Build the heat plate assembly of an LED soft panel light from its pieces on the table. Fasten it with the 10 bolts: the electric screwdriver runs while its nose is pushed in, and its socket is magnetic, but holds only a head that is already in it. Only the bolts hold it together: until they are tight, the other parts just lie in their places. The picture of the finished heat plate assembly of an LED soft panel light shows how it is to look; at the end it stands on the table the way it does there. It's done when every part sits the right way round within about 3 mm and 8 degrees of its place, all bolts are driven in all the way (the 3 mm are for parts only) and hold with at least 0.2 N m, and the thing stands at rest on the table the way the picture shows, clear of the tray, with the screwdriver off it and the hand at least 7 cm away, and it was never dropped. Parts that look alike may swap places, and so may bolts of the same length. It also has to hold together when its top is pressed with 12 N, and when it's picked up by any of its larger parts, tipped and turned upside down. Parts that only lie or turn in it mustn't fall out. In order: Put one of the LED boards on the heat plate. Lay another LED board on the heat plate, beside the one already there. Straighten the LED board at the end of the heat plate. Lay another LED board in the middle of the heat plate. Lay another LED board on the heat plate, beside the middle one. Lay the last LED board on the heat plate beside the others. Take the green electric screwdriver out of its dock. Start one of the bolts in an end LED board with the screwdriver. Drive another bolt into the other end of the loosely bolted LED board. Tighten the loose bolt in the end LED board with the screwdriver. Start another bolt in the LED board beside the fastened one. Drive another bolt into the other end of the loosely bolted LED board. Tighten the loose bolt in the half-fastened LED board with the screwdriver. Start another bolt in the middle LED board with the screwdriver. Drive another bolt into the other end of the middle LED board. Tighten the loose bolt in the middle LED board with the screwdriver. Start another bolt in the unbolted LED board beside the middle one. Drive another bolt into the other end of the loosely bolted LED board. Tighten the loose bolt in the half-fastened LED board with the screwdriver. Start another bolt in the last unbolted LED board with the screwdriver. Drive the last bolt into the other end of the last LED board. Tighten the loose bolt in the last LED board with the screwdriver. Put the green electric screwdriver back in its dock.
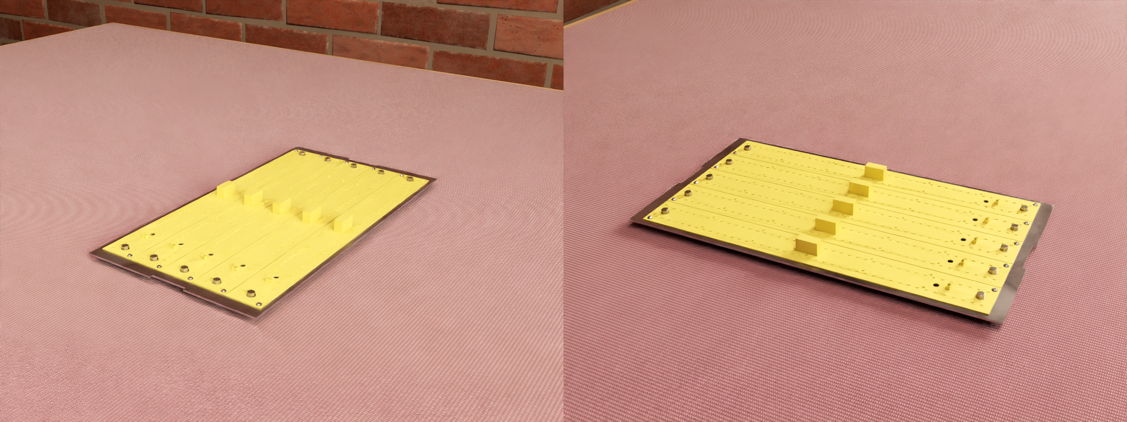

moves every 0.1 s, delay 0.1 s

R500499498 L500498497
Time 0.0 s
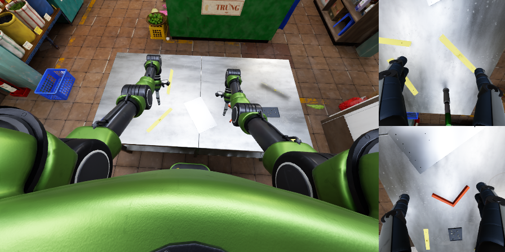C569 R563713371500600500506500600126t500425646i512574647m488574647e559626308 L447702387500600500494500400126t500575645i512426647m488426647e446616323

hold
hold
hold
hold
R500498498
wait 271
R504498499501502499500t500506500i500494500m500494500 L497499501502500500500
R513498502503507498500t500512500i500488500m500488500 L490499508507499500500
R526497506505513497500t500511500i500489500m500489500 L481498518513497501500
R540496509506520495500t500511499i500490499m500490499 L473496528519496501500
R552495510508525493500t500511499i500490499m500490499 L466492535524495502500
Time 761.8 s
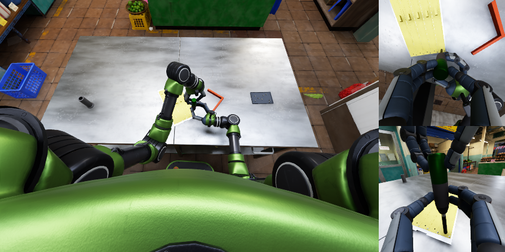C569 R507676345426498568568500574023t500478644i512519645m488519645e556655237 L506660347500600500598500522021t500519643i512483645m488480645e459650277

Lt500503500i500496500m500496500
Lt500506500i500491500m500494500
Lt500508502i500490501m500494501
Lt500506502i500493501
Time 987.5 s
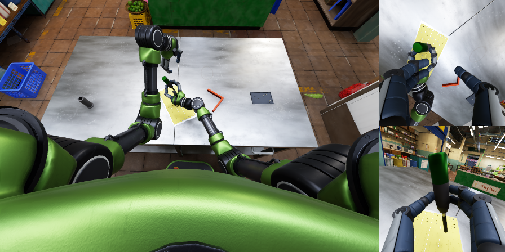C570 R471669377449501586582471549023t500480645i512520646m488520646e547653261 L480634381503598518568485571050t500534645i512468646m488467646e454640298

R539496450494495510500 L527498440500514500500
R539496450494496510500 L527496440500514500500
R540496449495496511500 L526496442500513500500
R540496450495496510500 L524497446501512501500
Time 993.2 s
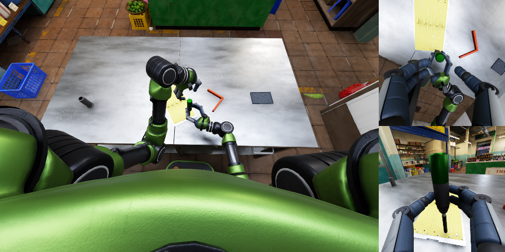C569 R501672341439500580580500561023t500480645i512520646m488520647e558654223 L499634340508598518588485545050t500534645i512468646m488467646e458651275

R498503500
R498504500
R498503500
R498502499
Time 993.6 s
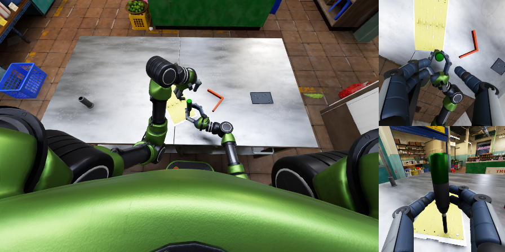C569 R500673341439500580580500561023t500480645i512520646m488520647e558654224 L499634340508598518588485545050t500534645i512468646m488467646e458651275

R499501499
R499501499
hold
R499501499
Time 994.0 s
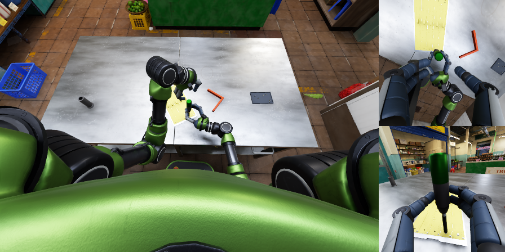C569 R500674341439500580580500561023t500480645i512520646m488520647e558654224 L499634340508598518588485545050t500534645i512468646m488467646e458651275

R500501499
R500502499
R500502499
hold
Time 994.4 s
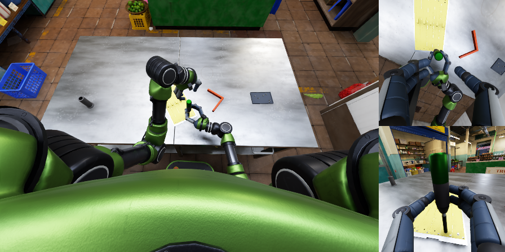C569 R500674341439500580580500561023t500480645i512520646m488520647e558654224 L499634340508598518588485545050t500534645i512468646m488467646e458651275

hold
hold
hold
hold
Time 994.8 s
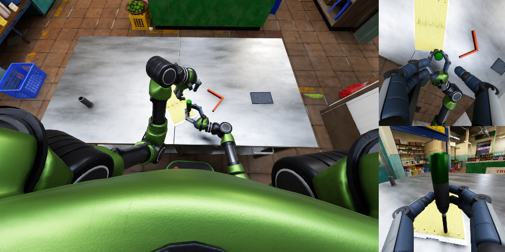C569 R500675341439500580580500561023t500480645i512520646m488520647e558654225 L499634341508598518588485545050t500534645i512468646m488467646e458651276

hold
hold
hold
hold
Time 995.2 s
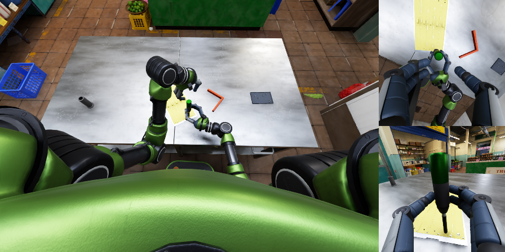C569 R500674341439500580580500561023t500480645i512520646m488520647e558654225 L499634340508598518588485545050t500534645i512468646m488467646e458651276

hold
hold
Ri500483494
hold
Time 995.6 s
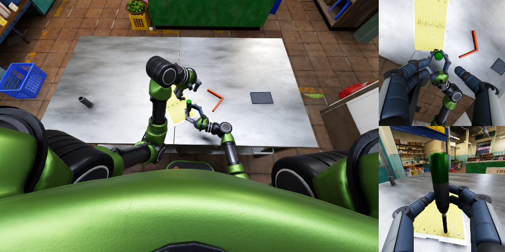C569 R500674341439500580580500561023t500480645i512520646m488520647e558654225 L499634340508598518588485545050t500534645i512468646m488467646e458651276

hold
hold
hold
hold
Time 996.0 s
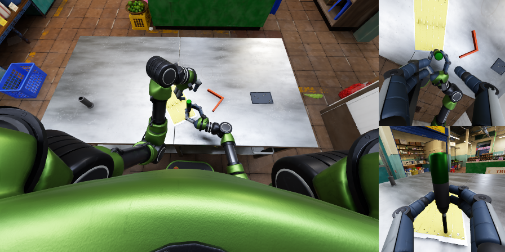C569 R500674341439500580580500561023t500480645i512520646m488520647e558654225 L499634340508598518588485545050t500534645i512468646m488467646e458651276

hold
hold
hold
hold
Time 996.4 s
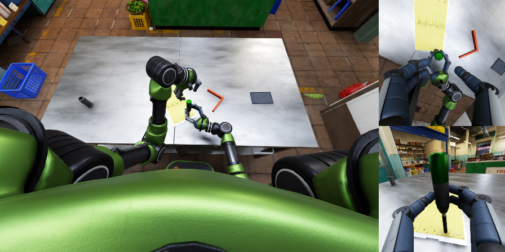C569 R500674341439500580580500561023t500480645i512520646m488520647e558654225 L499634340508598518588485545050t500534645i512468646m488467646e458651276

hold
hold
hold
hold
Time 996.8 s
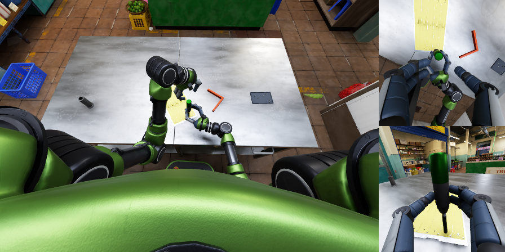C569 R500674341439500580580500561023t500480645i512520646m488520647e558654225 L499634340508598518588485545050t500534645i512468646m488467646e458651276

hold
hold
hold
hold
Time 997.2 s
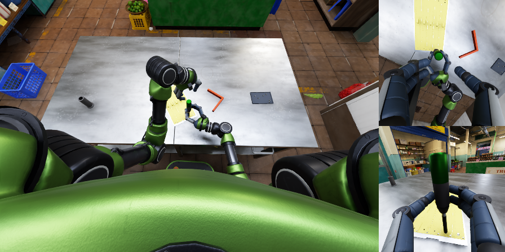C569 R500674341439500580580500561023t500480645i512520646m488520647e558654225 L499634340508598518588485545050t500534645i512468646m488467646e458651276

hold
hold
hold
hold
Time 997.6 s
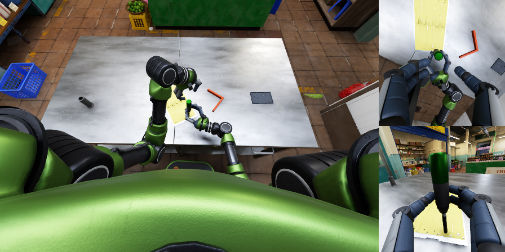C569 R500674341439500580580500561023t500480645i512520646m488520647e558654225 L499634340508598518588485545050t500534645i512468646m488467646e458651276

hold
hold
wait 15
L500504500498500501500
L500512502495500502500
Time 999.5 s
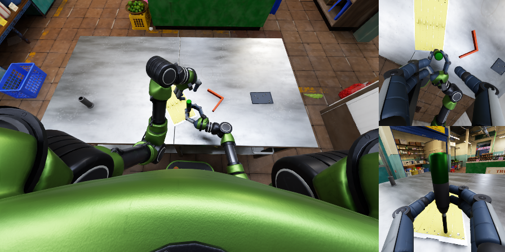C569 R500674341439500580580500561023t500480645i512520646m488520647e558654225 L499634340508598518588485545050t500534645i512468646m488467646e458651276

L501522505492500503500
L502532507489500505500
L502538507489500505500
L501541506490500504500
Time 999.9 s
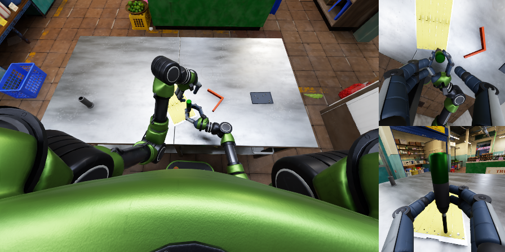C569 R500674341439500580580500561023t500480645i512520646m488520647e558654225 L499642342503600508588493546050t500534645i512468646m488467646e458651276

L500538503494500503500
L500533501
L500526500499500501500
L500520500
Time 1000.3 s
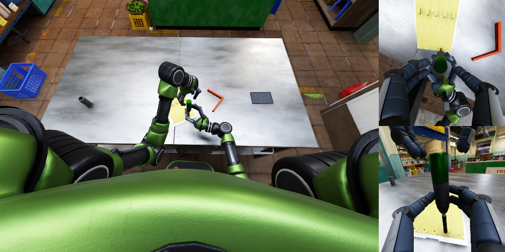C569 R500674341439500580580500561023t500480645i512520646m488520646e558654224 L499654343500600501589500546050t500534645i512468646m488467646e457651273

L499514500
hold
L499503499
hold
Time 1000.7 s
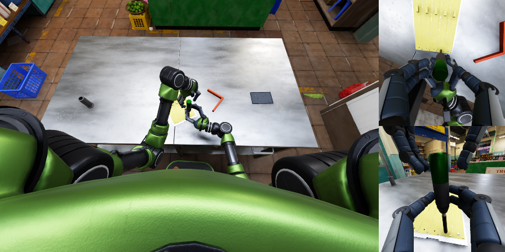C569 R500674341439500580580500561023t500480645i512520646m488520647e558654225 L499659344500600500589500546050t500534645i512468646m488467646e455652271

Lt500497499i500501500m500501500
Lt500487497i500509499m500509499
Lt500476493i500518496m500518496
Lt500473490i500522494m500522494
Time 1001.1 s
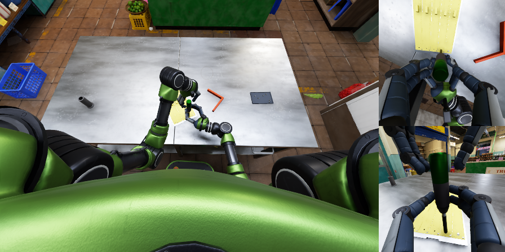C569 R500674341439500580580500561023t500480645i512520646m488520647e558654225 L499659344500600500589500546043t500529644i512470646m488469646e455652270

Lt500480493i500518495m500518495
Ri500484494 L500499499t500478490i500517494m500521493
Li500516495
Lt500476489i500518494m500523492
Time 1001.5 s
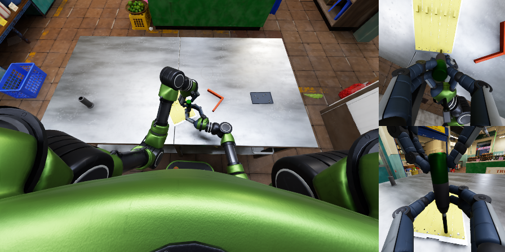C569 R500675341439500580580500561023t500480645i512520646m488520646e558654224 L499659344500600500589500546019t500517642i512483644m488478644e455652270

hold
L500499499i500518493m500524491
Lt500476488m500524491
hold
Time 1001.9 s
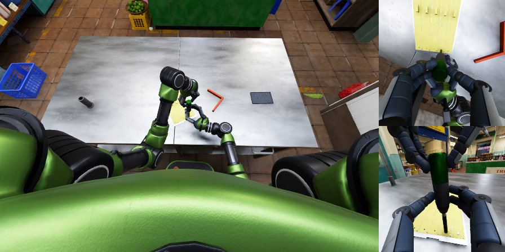C569 R500675341439500580580500561023t500480645i512520646m488520646e558654224 L499659344500600500589500546019t500517642i512483644m488479645e455652270

hold
hold
R499501500
R499503500 L500501499
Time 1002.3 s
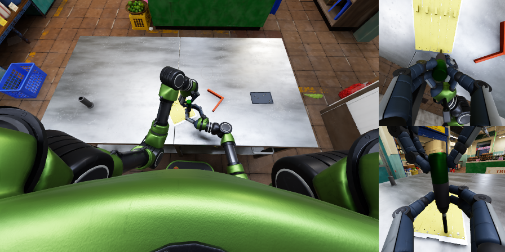C569 R500675341439500580580500561023t500480645i512520646m488520646e558654224 L499659344500600500589500546019t500517642i512483644m488479645e455652270

R499504500 L499503499
R499506499 L499505498
R499506499 L499505498
hold
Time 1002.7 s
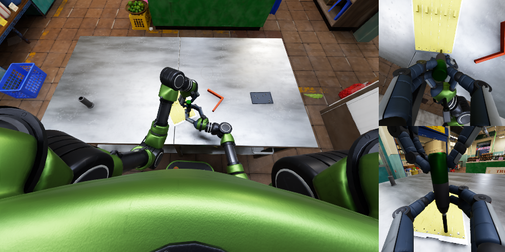C569 R500676341439500580580500561023t500480645i512520646m488520646e558654225 L499660344500600500589500546019t500517642i512483644m488479645e455652270

R500503500
hold
L500501499
hold
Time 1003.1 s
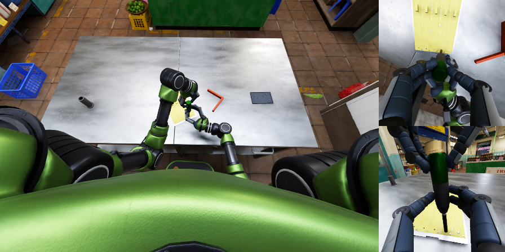C569 R500676341439500580580500561023t500480645i512520646m488520646e558654225 L499661344500600500589500546019t500517642i512483644m488479645e455653270

hold
L499501499
hold
R500502500
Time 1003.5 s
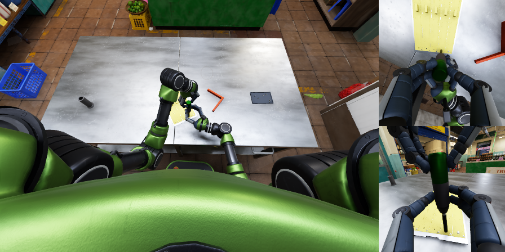C569 R500676341439500580580500561023t500480645i512520646m488520646e558654225 L499661344500600500589500546019t500517642i512483644m488479645e455653270

L500501499
R500502500 Li500518493
Rm500482494 L500501499
hold
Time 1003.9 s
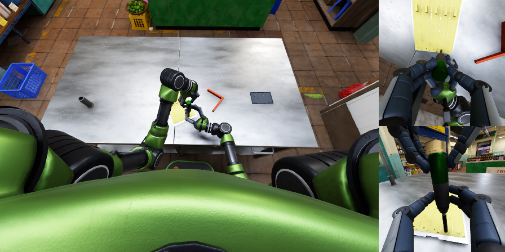C569 R500676341439500579579500561023t500480645i512520646m488520647e558654225 L499661344500600500589500546019t500517642i512483644m488479645e455653270

Rt500520492i500483494m500481493
R500500500 L500499499
L500498499
R500499499 L500497499
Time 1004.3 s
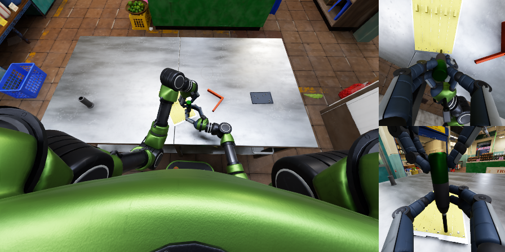C569 R500676341439500579579500561023t500480645i512520646m488520647e558654225 L499661344500600500589500546019t500517642i512484644m488479645e455653270

R501499499 L499497499
hold
hold
Rt500521491
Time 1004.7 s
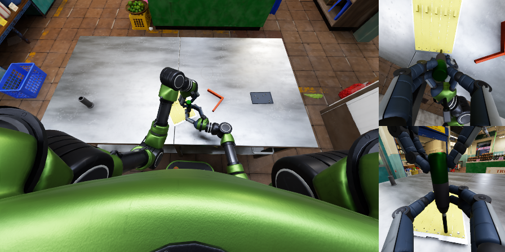C569 R500676341439500579579500561023t500480645i512520646m488520647e558654225 L499660344500600500589500546019t500517642i512484644m488479645e455652270

R500501499
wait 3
Rt500514495i500489497m500488496
Rt500503499i500497499m500497499
Rt500499500i500501500m500501500 Lm500524490
Rt500498500i500503500m500502500
Rt500497500i500504500m500503500
Rt500495500i500505500m500506500
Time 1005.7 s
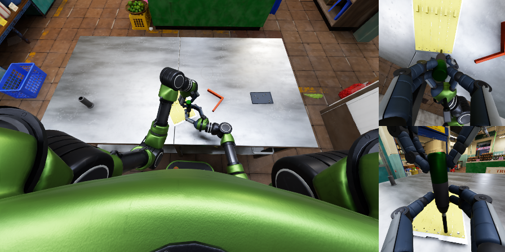C569 R500676341439500580580500561027t500477645i512522646m488522647e558654225 L499660344500600500589500546019t500517642i512484644m488479645e455653270

Rt500492500i500507500m500508500
Rt500495500
Rt500497500
hold
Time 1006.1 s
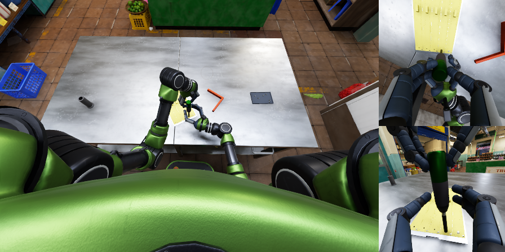C569 R500676341439500580580500561041t500470645i512528646m488529647e558654225 L499660343500600500589500546019t500517642i512484644m488479645e455653270

hold
hold
hold
hold
hold
hold
hold
Lm500525490
Li500517494
hold
hold
Li500517493
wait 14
Rt500502500i500498500m500498499
R499498500t500504499i500497499m500496499
R497497500500500499500t500511497i500492498m500491498 Lt500476489
R497497500t500517495i500487497m500486497
